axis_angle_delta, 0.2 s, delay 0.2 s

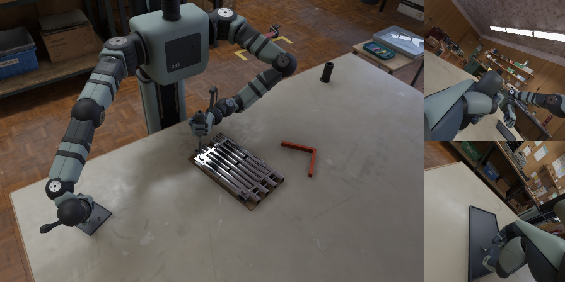R 423 -528 28, 0 0 -100, -94 33 0, 4, tips 14 27 90, 15 52 92, 5 36 62, -8 34 55. L 374 -139 187, -26 -96 10, -96 25 -9, 0, tips 31 -55 86, 17 -28 62, 5 -27 61, -7 -24 57. Base. Camera 1101 -506 939, -59 38 -71, 54 84 1

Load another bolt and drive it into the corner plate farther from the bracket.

right position: 0.0 0.0 0.0; gripper: 0.4; thumb: 0.0 0.0 0.0; index: 0.0 0.0 0.0; middle: 0.0 0.0 -0.1; ring: 0.0 0.0 0.0
left position: 0.0 0.1 -0.2; rotation: 0.94 -0.35 -0.02 0.3; thumb: -0.3 -0.6 -0.3; index: 0.2 -0.9 -1.7; middle: 0.0 -1.0 -1.4; ring: -0.1 -1.2 -1.2
base: 0.0 0.0 0.0
